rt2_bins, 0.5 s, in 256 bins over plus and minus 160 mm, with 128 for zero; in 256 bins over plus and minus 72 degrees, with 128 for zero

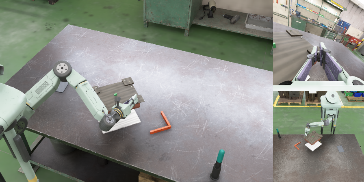R 658 -472 215, 97 -17 -14, -12 -93 34, 6. Base. Camera -465 -984 1448, 66 29 -69, 39 -92 -1

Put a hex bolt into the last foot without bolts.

0 128 128 128 128 127 128 231 128 128 128
